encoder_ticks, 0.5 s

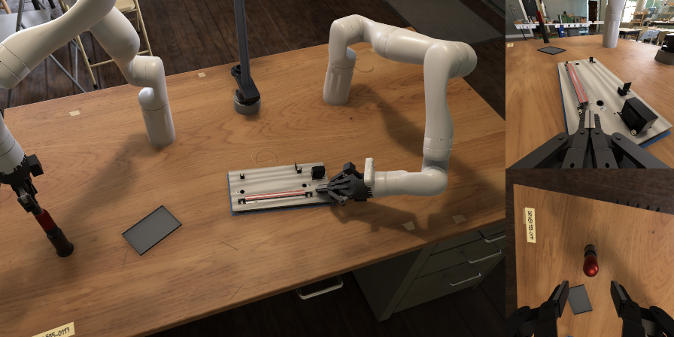R joints -24 29 34 83 -16 73 -22, 409 -670 251, 0 0 -100, -99 -17 0, 60. L joints -9 70 -15 79 -40 77 146, 470 94 46, -47 -78 -41, -86 52 0, 0. Camera 1155 -357 1109, -60 20 -77, 31 95 0
1780,2376,2430,2992,1863,2881,1802,60,1947,2845,1878,2950,1590,2927,3708,0

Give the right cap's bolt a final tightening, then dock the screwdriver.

1772,2385,2428,2998,1859,2865,1811,60,1947,2845,1878,2950,1590,2927,3708,0
